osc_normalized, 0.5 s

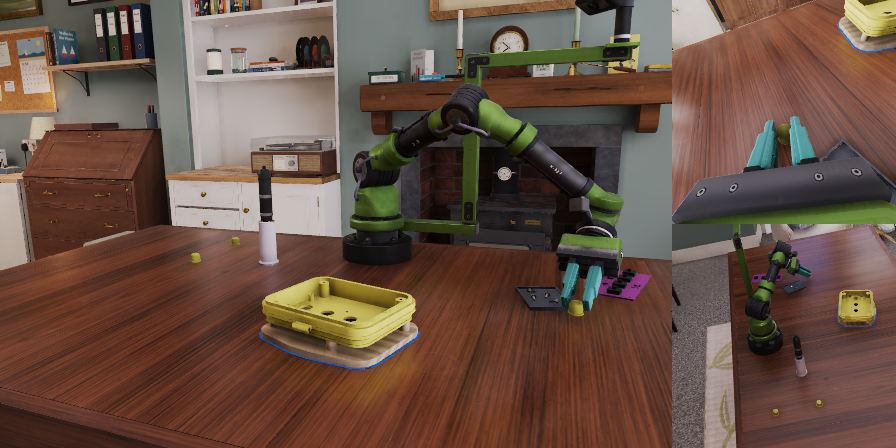R 295 439 39, 80 -19 -57, -24 -97 -2, 21. Camera 1210 401 343, -90 -38 -20, -38 92 -2

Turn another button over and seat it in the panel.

[-0.058, -0.270, 0.041, 0.227, 0.494, -0.043, 0.65]
